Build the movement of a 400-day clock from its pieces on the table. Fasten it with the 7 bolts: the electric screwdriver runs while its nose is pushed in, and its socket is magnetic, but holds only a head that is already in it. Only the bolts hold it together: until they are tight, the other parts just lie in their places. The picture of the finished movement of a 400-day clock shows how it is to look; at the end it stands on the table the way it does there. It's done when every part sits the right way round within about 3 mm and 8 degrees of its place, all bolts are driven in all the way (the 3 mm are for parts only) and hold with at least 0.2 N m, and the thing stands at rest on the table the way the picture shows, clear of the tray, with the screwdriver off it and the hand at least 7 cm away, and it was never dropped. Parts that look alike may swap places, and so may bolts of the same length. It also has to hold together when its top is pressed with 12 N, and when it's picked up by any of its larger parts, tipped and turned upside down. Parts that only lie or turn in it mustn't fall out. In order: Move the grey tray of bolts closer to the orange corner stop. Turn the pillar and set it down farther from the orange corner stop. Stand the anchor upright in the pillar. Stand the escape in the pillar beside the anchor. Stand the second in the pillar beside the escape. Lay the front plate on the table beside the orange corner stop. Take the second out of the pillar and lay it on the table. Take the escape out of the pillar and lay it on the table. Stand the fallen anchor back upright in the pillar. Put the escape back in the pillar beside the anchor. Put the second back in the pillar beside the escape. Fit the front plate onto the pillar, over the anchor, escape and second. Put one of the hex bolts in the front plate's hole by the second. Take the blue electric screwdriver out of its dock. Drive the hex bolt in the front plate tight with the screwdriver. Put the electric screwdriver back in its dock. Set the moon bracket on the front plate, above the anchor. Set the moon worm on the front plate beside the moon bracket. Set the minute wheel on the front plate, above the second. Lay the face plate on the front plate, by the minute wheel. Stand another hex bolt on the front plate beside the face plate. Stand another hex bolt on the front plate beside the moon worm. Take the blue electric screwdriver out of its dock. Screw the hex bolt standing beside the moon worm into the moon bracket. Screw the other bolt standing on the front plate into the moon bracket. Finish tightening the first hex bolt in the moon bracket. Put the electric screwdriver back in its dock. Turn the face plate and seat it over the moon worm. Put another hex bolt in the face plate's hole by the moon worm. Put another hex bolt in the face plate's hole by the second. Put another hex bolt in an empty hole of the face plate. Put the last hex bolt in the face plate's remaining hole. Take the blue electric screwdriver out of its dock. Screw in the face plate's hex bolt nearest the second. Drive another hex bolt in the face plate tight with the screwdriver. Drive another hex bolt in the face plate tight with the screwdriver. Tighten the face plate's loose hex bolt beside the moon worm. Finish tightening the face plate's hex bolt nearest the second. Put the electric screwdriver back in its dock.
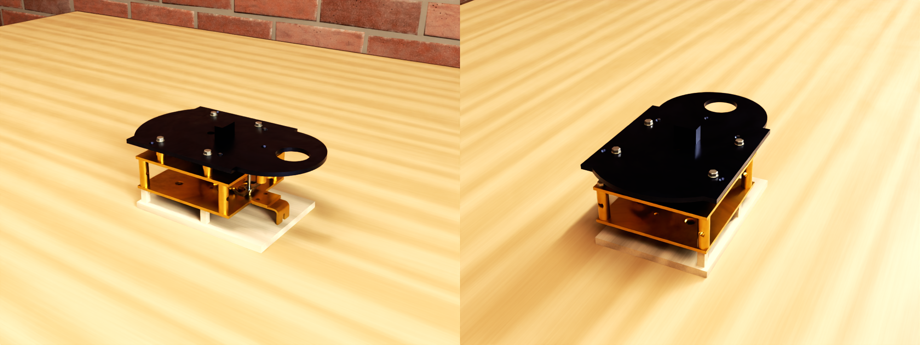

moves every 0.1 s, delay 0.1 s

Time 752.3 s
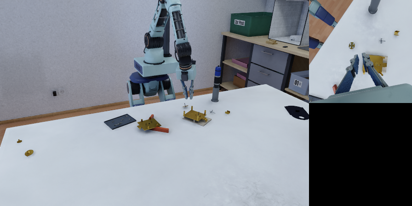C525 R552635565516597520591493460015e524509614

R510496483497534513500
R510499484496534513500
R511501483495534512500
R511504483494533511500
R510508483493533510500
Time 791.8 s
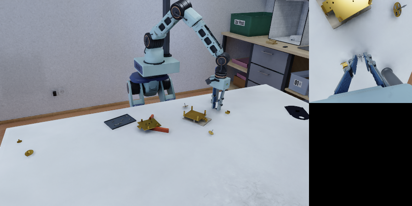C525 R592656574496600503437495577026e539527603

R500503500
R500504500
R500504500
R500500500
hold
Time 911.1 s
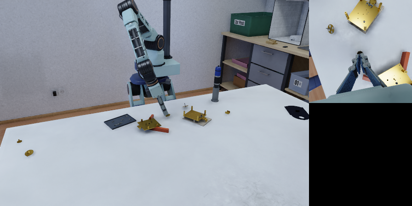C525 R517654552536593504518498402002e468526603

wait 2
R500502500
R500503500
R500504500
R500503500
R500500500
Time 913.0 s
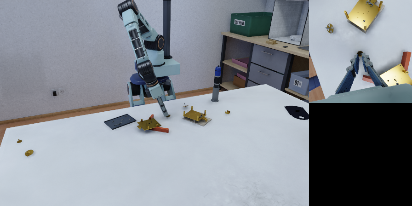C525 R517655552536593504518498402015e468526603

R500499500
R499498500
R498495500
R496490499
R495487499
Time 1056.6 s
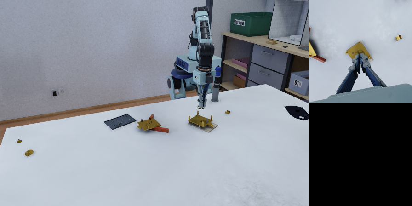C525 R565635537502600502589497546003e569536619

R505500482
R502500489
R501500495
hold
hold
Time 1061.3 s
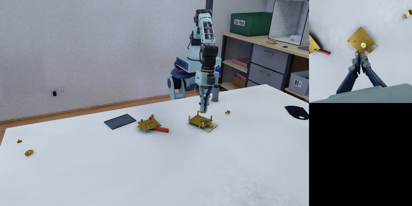C525 R565634525496599485596508528003e573538618

R486497479476523501500
R486498480476522499500
R486498480475521498500
R488498482477518497500
R490498485479515497500
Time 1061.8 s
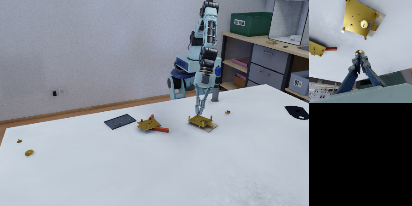C525 R557634514482584449598510481003e583530623

R492498489484511498500
R495499492490507498500
R497500495495504499500
hold
R500500500499500500500
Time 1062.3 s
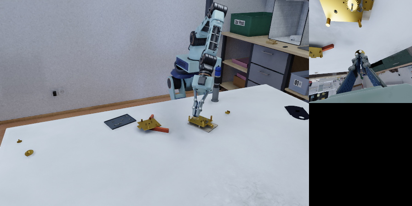C525 R554633508474570433593498462003e593533621

hold
hold
hold
R501500500
R502500501 B500499500
R502500501 B500497500
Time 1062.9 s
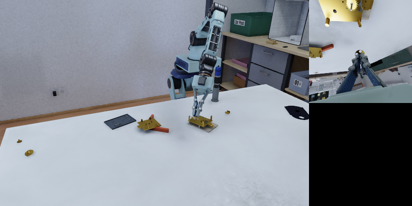C525 R554633509474569433593498462003e593533622

R503500501 B500496500
R503501501 B500496500
R504500502 B500496500
R505500502 B500495500
R506500502 B500494500
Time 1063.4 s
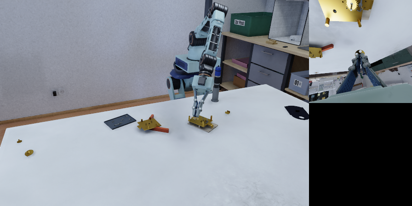C525 R554633509474569433593498462003e593533621

R506500503 B500493500
R507500503 B500493500
R507500503 B500492500
R509500503 B500491500
R509500503 B500490500
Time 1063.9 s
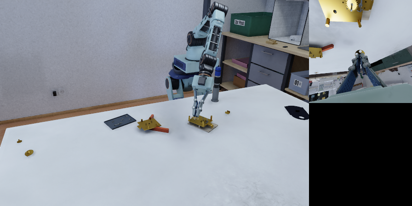C525 R554633509474569433593498462003e593532621

R509500503 B500490500
R510500504 B500490500
R511500504 B500489500
R511500504 B500488500
R511500505 B500487500
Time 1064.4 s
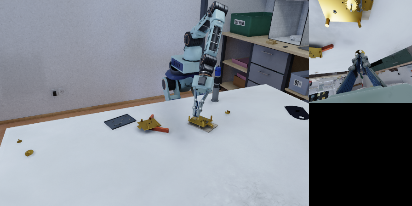C525 R554633509474569433593498462003e593532621

R513500505 B500487500
R513500505 B500487500
R513500505 B500486500
R513500505 B500485500
R514500505 B500485500
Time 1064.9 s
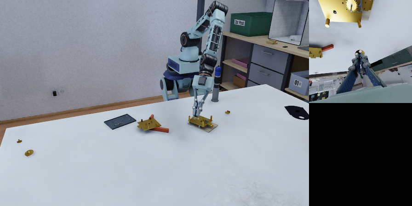C525 R554633509474569433593498462003e592531621

R514500505 B500485500
R515500506 B500485500
R514500506 B500484500
R515500506 B500484500
R516501506 B500483500
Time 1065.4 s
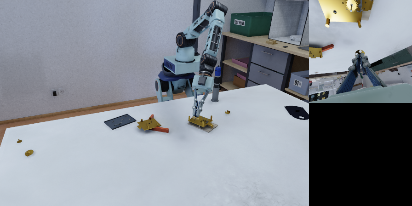C525 R554633509474569433593498462003e592531621

R516501506 B500483500
R515500505 B500483500
R516500506 B500483500
R517500506 B500483500
R516500506 B500483500
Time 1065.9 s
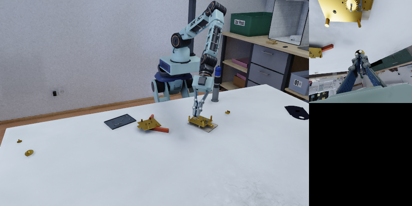C525 R554633509474569433593498462003e590532622

R516500506 B500482500
R516500507 B500482500
R516501507 B500482500
R516500506 B500483500
R517500505 B500483500
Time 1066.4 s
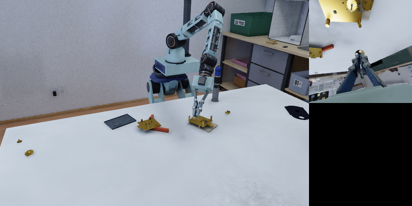C525 R554633509474569433593498462003e589533623

R517500506 B500483500
R516500506 B500483500
R516500506 B500483500
R516500506 B500483500
R515500506 B500483500
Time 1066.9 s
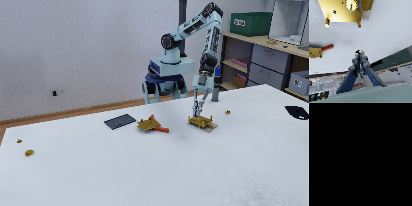C525 R554633509474569433593498462003e587534625

R515500506 B500484500
R514500506 B500484500
R515500506 B500484500
R514500505 B500485499
R513500505 B500486499
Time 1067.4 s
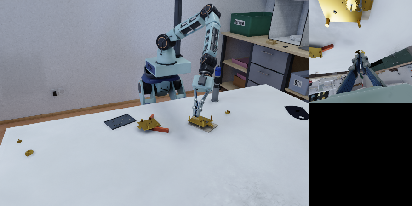C525 R554633509474569433593498462003e584536627

R514500505 B500486500
R513500505 B500486501
R513500505 B500486500
R512500504 B500487500
R512500504 B500487500
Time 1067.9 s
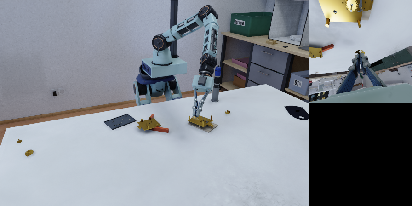C525 R554633509474569433593498462003e581538628

R511500504 B500488500
R511500504 B500489500
R510500504 B501489500
R509500504 B501490500
R508500503 B500491500
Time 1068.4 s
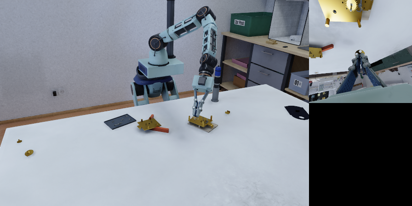C525 R554633509474569433593498462003e578540629

R508500503 B499492500
R508500503 B500492500
R507501503 B500492500
R506501502 B500493500
R505500502 B500494500
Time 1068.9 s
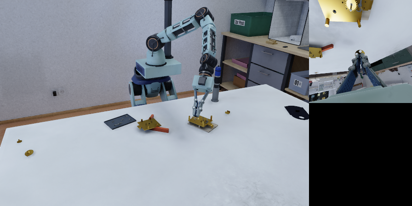C525 R554633509474569433593498462003e576541630

R505499502 B500495500
R504500501 B500496500
R504500501 B500496500
R503500501
R502500501 B500498500
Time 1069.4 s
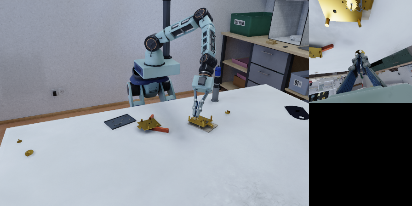C525 R554633508474569433593498462003e574542631

hold
hold
hold
hold
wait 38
R500502500
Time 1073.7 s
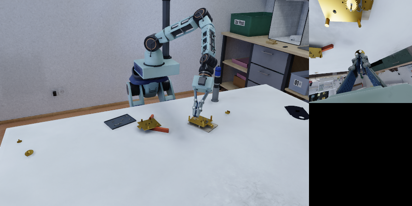C525 R554633509474569433593498462003e574542631

R500504500
R500509500
R500514500
R500519500
R500522500
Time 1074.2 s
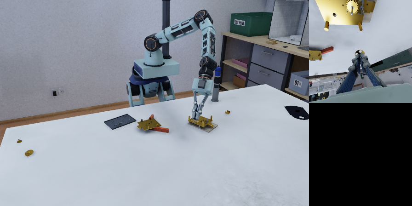C525 R554638508474569433592498462003e575544630

R500521500
R500517500
R500514500
R500509500
hold
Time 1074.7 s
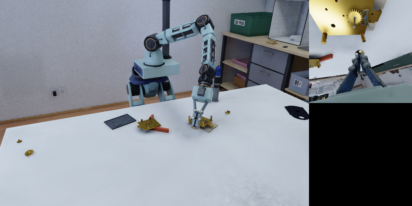C525 R554648508474569433593498462003e577551628

R500501500
hold
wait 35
R500498500
R500495500
R500489501
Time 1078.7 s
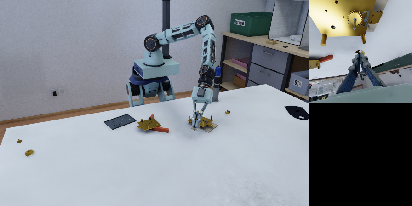C525 R554648508474569433593498462003e577551627

R500481502501501499500
R502474504503503496500
R504469509505506492500
R506469516508511488500
R509476524511516483500
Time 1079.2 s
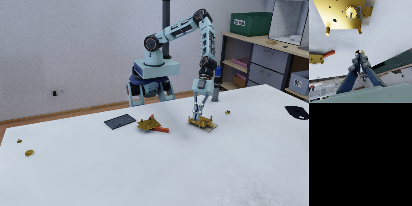C525 R555639510475572435591495459003e573540629

R511484528514521480500
R512492531517524479500
R512503532519525480500
R512514532519526482500
R512523529518525486500
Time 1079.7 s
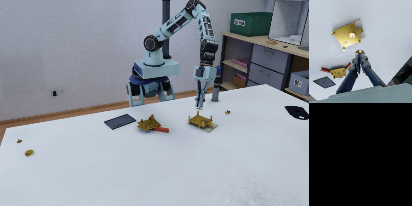C525 R560628523485592463566481428003e561527627

R510530526517522489500
R508531519513517492500
R504528512508511495500
R502523507505506498500
R501515503
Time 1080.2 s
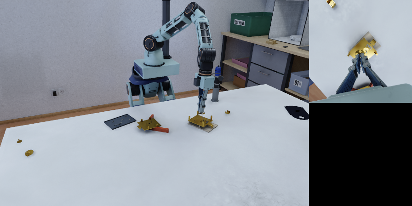C525 R565641536497600494530495405003e560533617

R500507501
R500502500
hold
hold
hold
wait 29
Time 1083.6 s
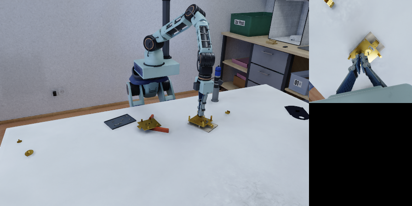C525 R565647537498600497527498404003e560536615

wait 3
R500501500
R500502500
R499502500499500499500
R499502500
R500502501
hold
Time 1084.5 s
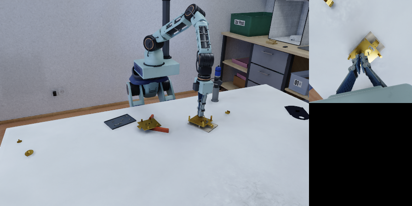C525 R565648537499600496527497404003e560535615

R500501500
hold
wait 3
R500500500499500500500
R500500500498500500500
hold
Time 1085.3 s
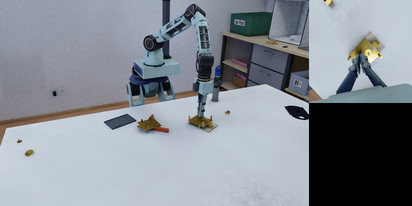C525 R565648537499600495527496404003e560535615

hold
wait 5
R500500501
hold
hold
hold
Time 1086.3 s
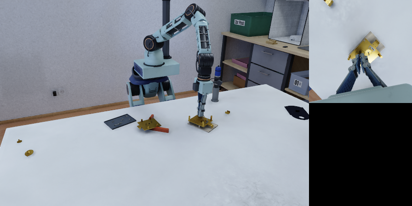C525 R565648537499600494527495404003e560535616

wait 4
R500501500
R500502500
R500503500e502505502
hold
hold
hold
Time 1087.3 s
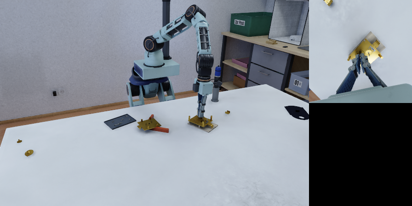C525 R565649537499600494527495404003e561536616

hold
hold
hold
R500501500
R500502500
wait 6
R499500500500500499500
R499500500501500498500
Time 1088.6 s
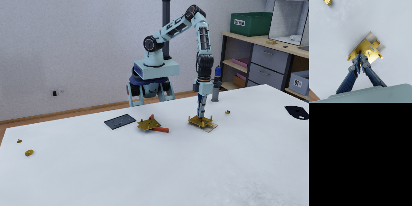C525 R565649537499600494527495404003e561536616

R499501500502500496500
R499501500502500496500
R499501500501500496500
R499501500501500497500
R499500500501500498500
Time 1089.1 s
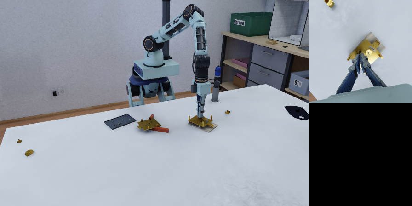C525 R564649537505600496527495404003e557535614

hold
hold
hold
hold
R500500500500500500514e492496496
R500500500500500500503
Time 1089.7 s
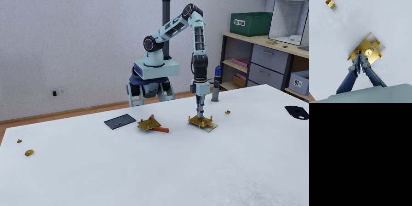C525 R564649537507600497527495404003e556534613

hold
hold
R500500500500500500507
hold
hold
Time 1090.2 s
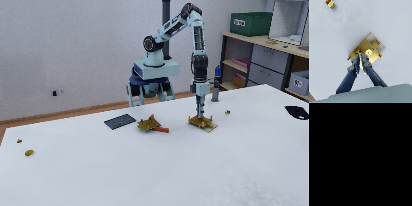C525 R564649537507600497526495404008e554533612

hold
hold
R500498500
R500495500
R500490500
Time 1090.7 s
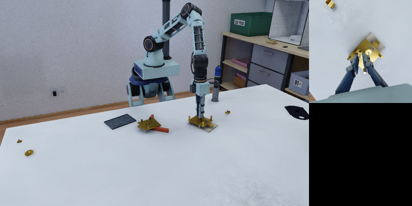C525 R564649537507600497526495404015e554533612

R500485500
R500483500
R500484500
R500487500
R500491499
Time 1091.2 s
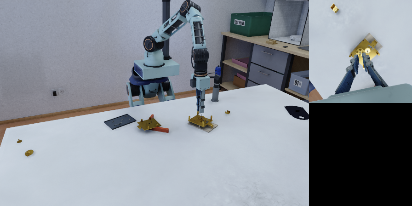C525 R564642537507600497526495404015e553529615

hold
R500500500
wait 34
R500500500500500500497
R500500500500503499507
R500500499501507499500
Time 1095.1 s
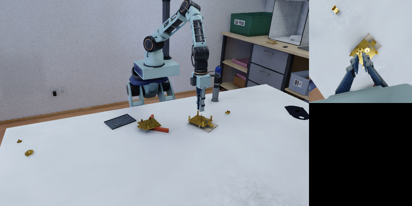C525 R564639537507600497526495404015e552529615

R500501497501513498500
R500502495501519496500
R499503493501525495500
R499503492502528494500
R500503492503530494500
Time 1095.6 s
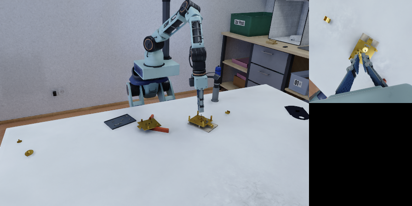C525 R563640534511599496498496400012e552530614

R500502492504530494500
R500502493504527494500
R499503494503523495500e501505496
R500502496502516496500
R501501498502510497500
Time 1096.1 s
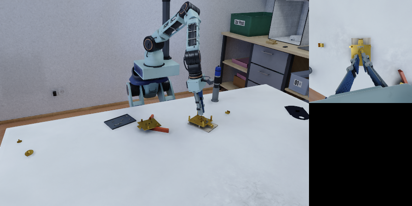C525 R562642530520598495448506415012e552532611

R500500499501505499500
hold
hold
hold
hold
hold
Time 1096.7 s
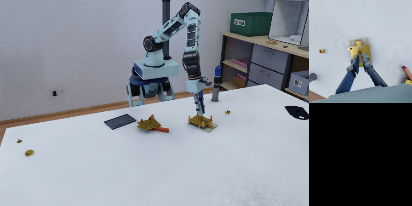C525 R562642530521598494441508420012e552533610

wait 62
R500502500
R501504500
R501508500501500499500
R502511499
R502513499
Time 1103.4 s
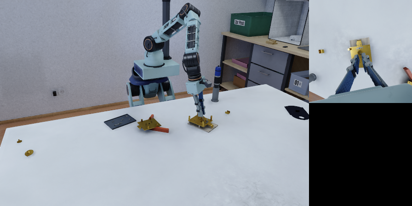C525 R562644530522597495441510420012e552533610

R503511500
R502508500
R501505499
R501503499
hold
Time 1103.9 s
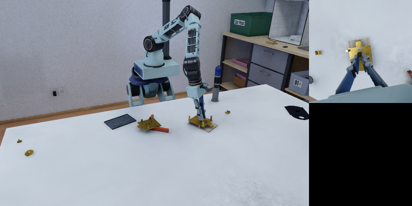C525 R563649529522597495441510420012e552536608

hold
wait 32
R500500500500500500488
hold
hold
hold
